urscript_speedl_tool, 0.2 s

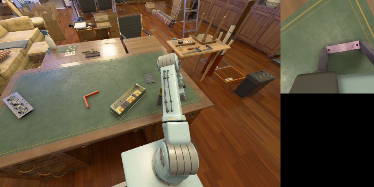R 369 752 653, 50 86 -3, -3 -1 -100, 72. Base. Camera 1528, 0 76 65, 100 0 0

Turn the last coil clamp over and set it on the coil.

speedl(in_tool([-0.001, 0.002, -0.001, 0.02, 0.00, 0.01]), a=5)
rq_move(0)
set_base([0.000, 0.000, 0.00])
